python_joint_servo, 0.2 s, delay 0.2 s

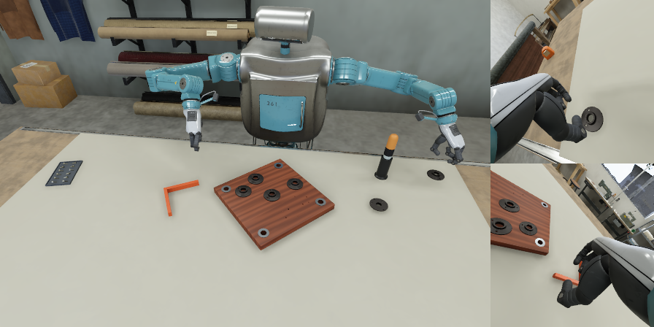R joints 85 74 -58 132 67 -77 47, 495 -279 904, 0 1 -100, 98 17 1, 23, tips 16 20 106, 17 73 108, 6 44 74. L joints 139 122 -111 114 60 -73 29, 366 613 837, -2 -2 -100, -82 -57 3, 21, tips 17 -22 107, 17 -72 108, 6 -44 74. Torso joints 162. Base. Camera 1351 72 1550, -76 -16 -63, -18 98 -3
right.servo_j([1.486, 1.291, -1.019, 2.299, 1.172, -1.339, 0.819])
right.gripper.move(0.023)
right.move_thumb(0.016, 0.020, 0.106)
right.move_index(0.017, 0.073, 0.108)
right.move_middle(0.006, 0.044, 0.074)
left.servo_j([2.433, 2.127, -1.945, 1.985, 1.054, -1.269, 0.510])
left.gripper.move(0.021)
left.move_thumb(0.017, -0.022, 0.107)
left.move_index(0.017, -0.072, 0.108)
left.move_middle(0.006, -0.044, 0.074)
torso.move(0.162)
base.move(0.000, 0.000, 0.000)

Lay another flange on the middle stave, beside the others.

right.servo_j([1.498, 1.292, -1.010, 2.302, 1.184, -1.350, 0.818])
right.move_thumb(0.016, 0.021, 0.106)
right.move_index(0.017, 0.074, 0.108)
right.move_middle(0.006, 0.044, 0.073)
left.servo_j([2.410, 2.146, -2.046, 1.965, 1.000, -1.145, 0.535])
left.move_index(0.016, -0.072, 0.108)
torso.move(0.158)
